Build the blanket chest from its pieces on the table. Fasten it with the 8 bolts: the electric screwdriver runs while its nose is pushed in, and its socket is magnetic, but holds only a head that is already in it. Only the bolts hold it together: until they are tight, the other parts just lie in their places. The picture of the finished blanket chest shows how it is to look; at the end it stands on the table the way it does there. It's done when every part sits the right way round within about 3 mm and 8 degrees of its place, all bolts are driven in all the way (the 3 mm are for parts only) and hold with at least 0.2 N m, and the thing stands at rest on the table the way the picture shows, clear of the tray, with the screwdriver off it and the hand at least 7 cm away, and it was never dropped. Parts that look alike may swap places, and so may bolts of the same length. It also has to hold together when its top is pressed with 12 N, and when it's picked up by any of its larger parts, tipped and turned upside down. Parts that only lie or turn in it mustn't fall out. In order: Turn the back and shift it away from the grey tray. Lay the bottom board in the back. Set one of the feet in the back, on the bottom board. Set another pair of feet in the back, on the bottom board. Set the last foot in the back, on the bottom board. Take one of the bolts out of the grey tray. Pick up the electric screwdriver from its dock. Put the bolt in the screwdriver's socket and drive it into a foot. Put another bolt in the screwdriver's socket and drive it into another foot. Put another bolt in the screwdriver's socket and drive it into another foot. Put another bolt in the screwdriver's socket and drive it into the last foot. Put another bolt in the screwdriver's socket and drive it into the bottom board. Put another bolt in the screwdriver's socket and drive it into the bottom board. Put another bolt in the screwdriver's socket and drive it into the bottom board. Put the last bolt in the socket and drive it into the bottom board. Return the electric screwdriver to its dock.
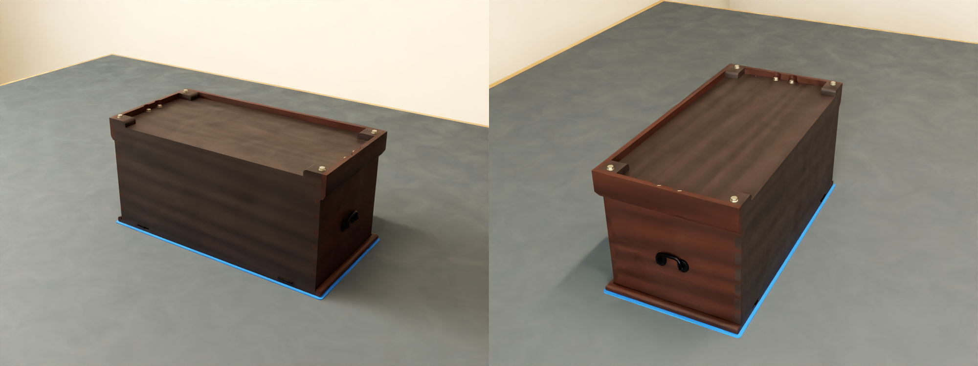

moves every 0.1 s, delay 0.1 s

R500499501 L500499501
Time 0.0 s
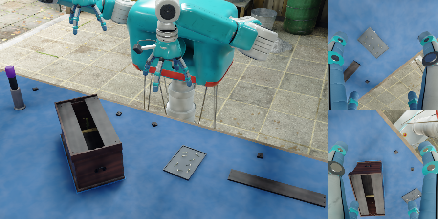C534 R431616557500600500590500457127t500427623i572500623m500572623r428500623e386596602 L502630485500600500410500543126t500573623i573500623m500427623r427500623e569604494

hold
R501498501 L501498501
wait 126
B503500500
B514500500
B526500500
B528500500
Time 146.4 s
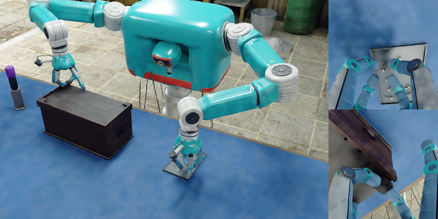C534 R408672547507600496549501587014t500486610i576500622m500513610r424500622e370618613 L519701464500600500401500483024t500519623i518500623m500481623r481500623e589631481

R499501501 L499510499
R499500502 L500505500
R499500502 L501502501
R499500501
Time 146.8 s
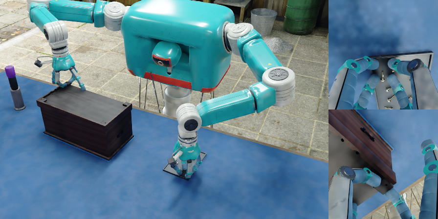C534 R407673547507600495549501587014t500486610i576500622m500513610r423500622e370618614 L519706463500600500402500482023t500519623i518500623m500483622r481500623e587634481

R499501501
Rt500507495 Lm500497501
R499501501 Lm500496501
Lm500496502
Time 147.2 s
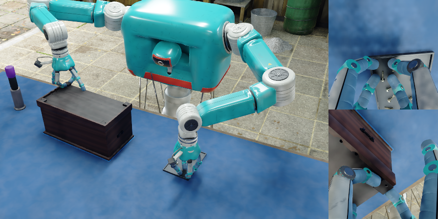C534 R407673547507600495549501587014t500486610i576500622m500513610r422500621e370619614 L519706463500600500402500482022t500519623i518500623m500484622r481500623e587635481

Lm500495502
R500500501501500501500r502500501
Lm500494502
hold
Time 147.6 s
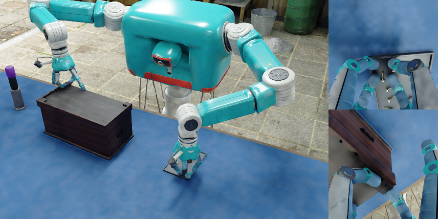C534 R407674547507600495549500587014t500486610i576500622m500513610r422500621e370619614 L519706463500600500402500482022t500519623i518500623m500483622r481500623e587635481

Lm500494503
Lm500493503
hold
hold
Lm500492503
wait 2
Rt500505497m500491495 Lt500494500i496500501m500501502r504500501
Rt500502499m500497498r501500500 Lm500503501
Rt500499500m500501500r500500501 Li496500500m500504500r505500500
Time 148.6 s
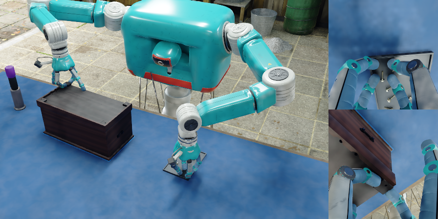C534 R407673547507600495549500587014t500486610i576500622m500513610r422500621e370619614 L519706463500600500402500482019t500517624i518500623m500484623r482500623e587634481

R499499501t500497500m500502500r500500501 Lt500494499i494500499m500505500r506500499
Rt500496500m500504500r501500500 Lt500494500i494500500m500506500r506500500
Rt500495500i501500499m500505500r501500500 Li495500500r505500500
R501499500t500495500i511500494m500506500r494500496 Lt500495500i495500500m500505500r505500500
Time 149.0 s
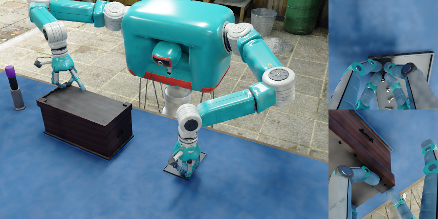C534 R407674547507600496549500587022t500482611i575500622m500517610r421500621e370619614 L519706463500600500402500482006t500509623i511500623m500490623r489500623e587635481

Ri514500492m500505501r484500489 L501497500t500495500i494500500m500506500r506500500
Ri514500492r486500490 Lt500495500m500506500
Ri512500492r484500487 L500498501i494500499r506500499
Ri508500494r492500493 L500501501t500493497i491500496m500508496r509500496
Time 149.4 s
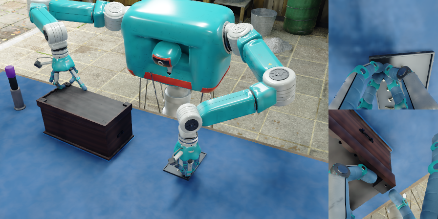C534 R407674547507600496549500587030t500479610i589500614m500521611r411500615e370619614 L519705463500600500402500482000t500506625i509500625m500493625r491500625e587634481

Rt500500501i505500496r495500495 Lt500487493i483500490m500517490r517500490
Ri503500497r498500498 L500498501t500484491i479500487m500520487r521500487
L501497501t500482488i475500483m500523483r524500483
Rr496500496 L501498501
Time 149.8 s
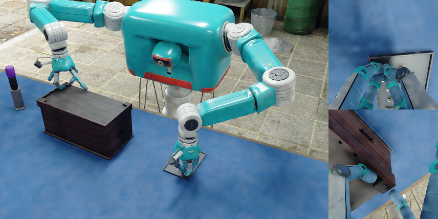C534 R407674547506600496549500587030t500479611i595500610m500521611r408500612e370619614 L519705463500600500402500482000t500505625i507500624m500495624r494500624e587634481

Ri503500497 L500494501m500523484r523500484
Ri502500498 L500488500
L501480500
L501476501
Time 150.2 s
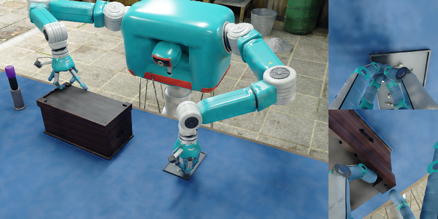C534 R407674547506600496549500587030t500479611i594500611m500521611r408500612e370619614 L519702463500600500402500482000t500505624i507500624m500495624r494500624e587633481

L500478501
Ri502500498 L500484501
L501491500
L501496500
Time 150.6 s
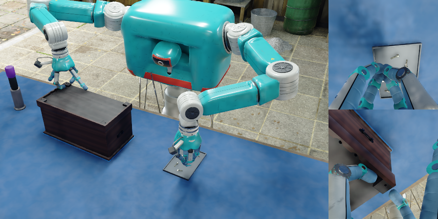C534 R407674547506600496549500587030t500479611i593500612m500521611r408500612e370619614 L519695463500600500402500482000t500505624i507500624m500495624r494500624e589629481

Ri502500498
hold
Rt500499500i502500498 L500498501
Ri502500498
Ri502500498
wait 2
Ri504500497
hold
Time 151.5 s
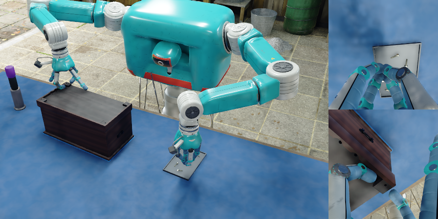C534 R407674547506600496549500587031t500478611i590500614m500521611r408500612e370619614 L519695463500600500402500482000t500505624i507500624m500495624r494500624e589629481

hold
Ri503500497
Ri503500497
Ri503500497
Ri502500498
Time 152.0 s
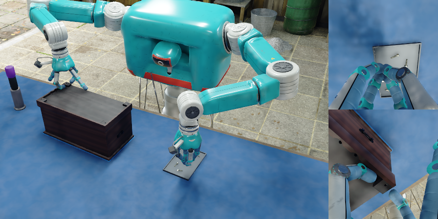C534 R407674547506600496549500587031t500478611i592500612m500521611r408500612e370619614 L519695463500600500402500482000t500505624i507500624m500495624r494500624e589629481

hold
hold
Ri504500496
Rr498500498
hold
hold
Rr498500498
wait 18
R500497501
R500495501
R498491501
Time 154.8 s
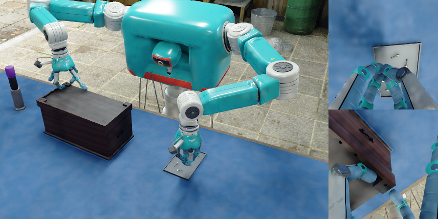C534 R407674547507600496549500587031t500478611i592500612m500521611r410500614e370619614 L519695463500600500402500482000t500505624i507500624m500495624r494500624e589629481

R494487502501500502500
R490485503502500503500
R488485504503500503500
R488487503502500503500
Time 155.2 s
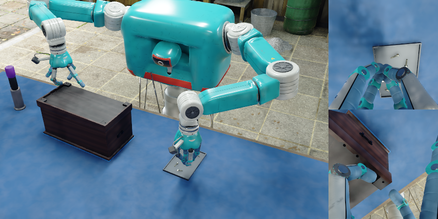C534 R404669548504600498549500587031t500478611i592500612m500521611r410500614e371617614 L519695463500600500402500482000t500505624i507500624m500495624r494500624e589629481

R490491503501500503500
R494495502501500502500
hold
hold
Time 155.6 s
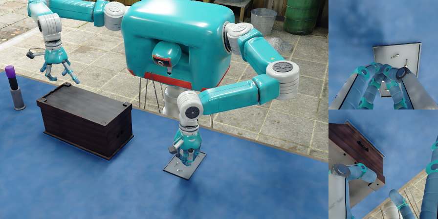C534 R400666549500600500549500587031t500478611i592500612m500521611r410500614e371615615 L519695463500600500402500482000t500505624i507500624m500495624r494500624e589629481

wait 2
Rt500499502i503500498m500502502r493500494
Rt500489508i498500501m500511508r498500498
Rt500476513i490500507m500529514r507500505
Rt500459512i482500511m500540512r517500510
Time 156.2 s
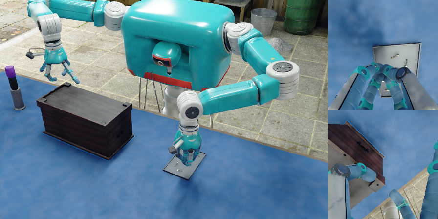C534 R400666548500600500549500587035t500476614i593500612m500524614r408500612e371615615 L519695463500600500402500482000t500505624i507500624m500495624r494500624e589629481

R500498501t500461505i483500510m500538505r517500509
Rt500473499m500528499r511500505
Rt500486497m500515497r504500501
Ri497500501r499500498
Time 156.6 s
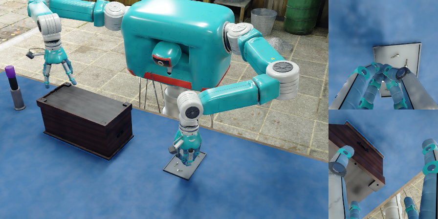C534 R400666549500600500549500587120t500433625i576500622m500566625r428500625e371615615 L519695463500600500402500482000t500505624i507500624m500495624r494500624e589629481

Rr497500497
hold
R500498501t500505500i496500500m500496500r501500498
R496496502500502500500t500512500i488500500m500488500r509500498
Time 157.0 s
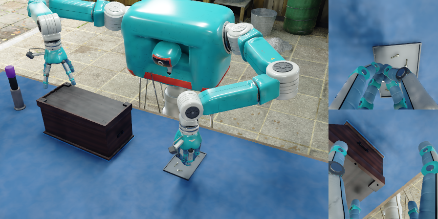C534 R400666549500600500549500587127t500427623i573500623m500572623r430500625e371615615 L519695463500600500402500482000t500505624i507500624m500495624r494500624e589629481

R489492504500504500500t500512500m500488500r510500499
R480488506500507500500t500510499i490500499m500489499r510500499
R473485508500511500500t500507499i490500499m500489499r510500499
R465482509500514500500t500506500i489500500m500489500r511500500e503489519
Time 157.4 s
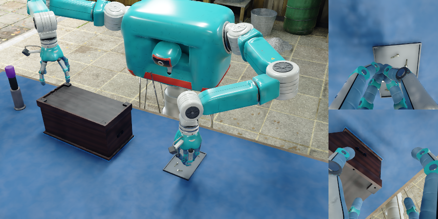C534 R395663550500600500554499584108t500439623i560500624m500560623r439500623e371614618 L519695463500600500402500482000t500505624i507500624m500495624r494500624e589629481

R459480510500516500500t500505500i488500500m500488500r512500500
R457480510500517501500t500506500i488500500m500487500r512500500
R457481511500517501500t500507500i488500500m500488500r512500500
R456482511500517500500t500508500i489500500m500490500r511500500
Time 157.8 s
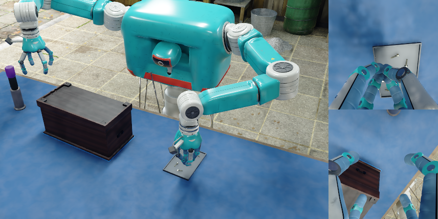C534 R377656554500600500573500569088t500446623i548500623m500547623r452500623e372610626 L519695463500600500402500482000t500505624i507500624m500495624r494500624e589629481

R456484511500517500500t500508500i495500500m500495500r505500500
R459490511500516501500t500509500i495500500m500496500r505500500
R462496510500515501500t500510500m500498500
R470501508500512501500t500503500i493500499m500493499r507500499
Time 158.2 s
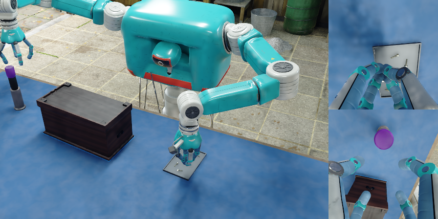C534 R358650558501600500588499548069t500456623i539500623m500538623r461500623e373609628 L519695463500600500402500482000t500505624i507500624m500495624r494500624e589629481

R479506506500508500500t500507499i485500497m500486497r515500497
R488507503500504500500t500513497i479500494m500479494r521500494
R495505502500502501500t500502500i504500501m500504501r496500501
R499502501
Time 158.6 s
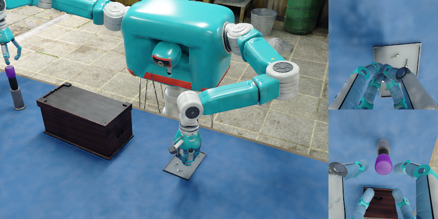C534 R348652561501600500593499536048t500465622i526500621m500527621r473500621e372611628 L519695463500600500402500482000t500505624i507500624m500495624r494500624e589629481

Ri514500503
Rr493500501
hold
R501498501
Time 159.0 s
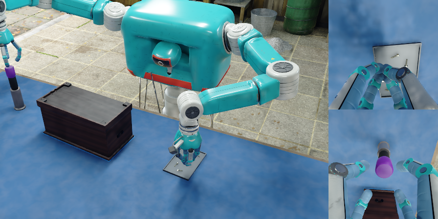C534 R348653561500600500594500535060t500463623i536500623m500536623r464500623e372611628 L519695463500600500402500482000t500505624i507500624m500495624r494500624e589629481

hold
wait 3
R500500501
R500503501
R500509502
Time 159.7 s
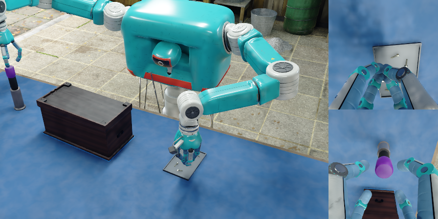C534 R348654561500600500594500535060t500463623i537500623m500536623r463500623e372611629 L519695463500600500402500482000t500505624i507500624m500495624r494500624e589629481

R500516502
R500522502
R500527502
R500529501
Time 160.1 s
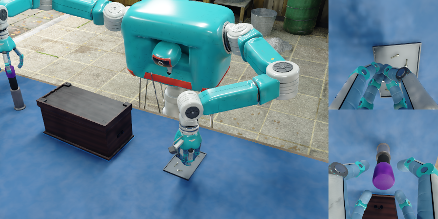C534 R348663561500600500594500535060t500463623i537500623m500536623r463500623e372612630 L519695463500600500402500482000t500505624i507500624m500495624r494500624e589629481

R500529501e499504500
R500526501
R500520501
R500516501t500505500i495500500m500495500r505500500
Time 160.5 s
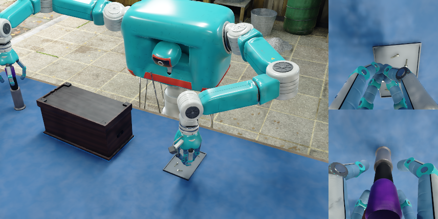C534 R347676562500600500594500535060t500463623i537500623m500536623r463500623e372615630 L519695463500600500402500482000t500505624i507500624m500495624r494500624e589629481

R500510500
R501505501i495500500m500495500r505500500
R501501501t500505500i495500500m500495500r505500500
R500500501t500505500i495500500m500495500r505500500
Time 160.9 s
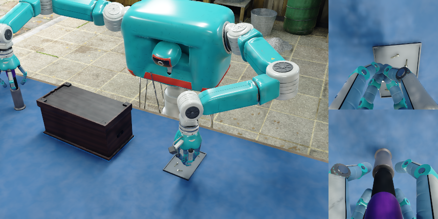C534 R347680562500600500594500535051t500468623i532500623m500532623r468500623e371616629 L519695463500600500402500482000t500505624i507500624m500495624r494500624e589629481

Ri495500500m500495500r505500500
Rt500504500i495500500m500495500r505500500
Rt500504500i495500500m500495500r505500500
Rt500504500i495500500m500495500r505500500
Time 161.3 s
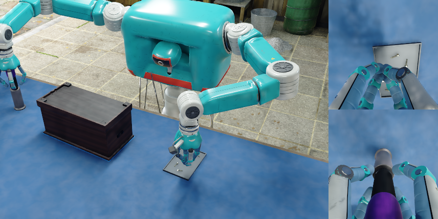C534 R347680561500600500594500535039t500474623i526500623m500526623r474500623e371616629 L519695463500600500402500482000t500505624i507500624m500495624r494500624e589629481

Rt500504500i495500500m500495500r505500500
Rt500504500i495500500m500495500r505500500
Rt500504500i495500500m500495500r505500500
Rt500504500i495500500m500495500r505500500
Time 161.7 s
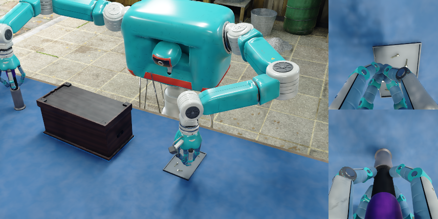C534 R347680561500600500594500535030t500478623i521500623m500521623r479500623e371616629 L519695463500600500402500482000t500505624i507500624m500495624r494500624e589629481

Rt500504500i497500500m500499500r505500500
Rt500502499i495500498m500495498r505500498
Rt500512494i481500490m500480490r519500490
Rt500521487i469500479m500468479r531500479
Rt500525484i464500473m500464473r535500473
Rt500524485i465500475
Rm500465474r534500474
Ri466500475r534500475
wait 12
L500498501500499500500
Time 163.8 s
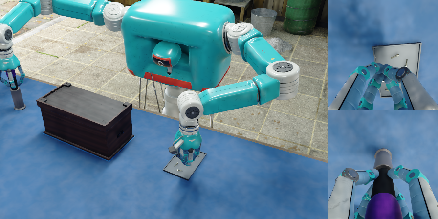C534 R347680562500600500594500535023t500482622i518500622m500518623r482500623e371616629 L519695463500600500402500482000t500505624i507500624m500495624r494500624e589629481

R500496501 L497496502501496501500
R500491501 L493492503502492502500
R500480501 L487486506504485504500
R501469500 L481481511506478506500
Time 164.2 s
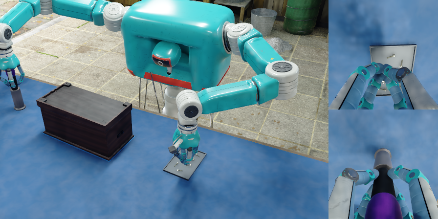C534 R347679562500600501594500535023t500482622i518500623m500518623r482500623e371616630 L517693464498600502404498473000t500505624i507500624m500495624r494500624e588629481

R501459501 L476477514508471507500
R501452501 L471474515510466507500
R505450498499500499500 L470472515513465506500e488492498
R511452495498500497500e502490494 L470471516515465505500
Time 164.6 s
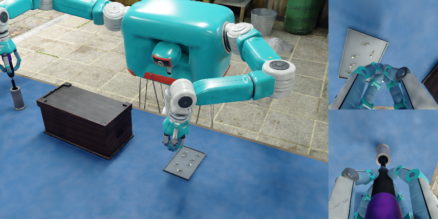C534 R348661561500600500594500535023t500482622i518500623m500518623r482500623e372612630 L505683470485598512426496433000t500505624i507500624m500495624r494500624e585627480

R518459491498500496500 L470471516516465504500
R526465488496500495500 L471471516516465504500
R532475485495500494500 L472473517518467502500
R535481483495500493500 L473474515518470501500
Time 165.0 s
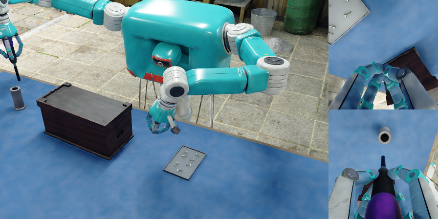C534 R357645557507600495593496535023t500482622i518500623m500518623r482500623e373609628 L492671477470592524470514406000t500505624i507500624m500495624r494500624e579624480

R536484482495500492500 L477478512515475501500
R536485482494500492500 L483484510512481500500
R537487482494500492500 L490489506508488500500
R538489481494500492500 L494493503504495500500
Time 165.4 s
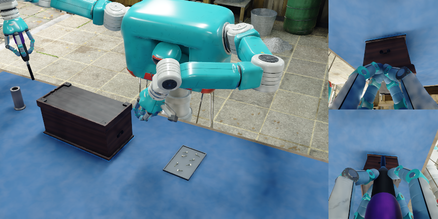C534 R373639548518598487592488536023t500482622i518500622m500518623r482500623e373608625 L482663482460586531502534406000t500505624i507500624m500495624r494500624e575622480

R538490481494500492500e500498492 L498497502502498500500
R538491481494500492500
R538491482494500492500
R538492481494500492500
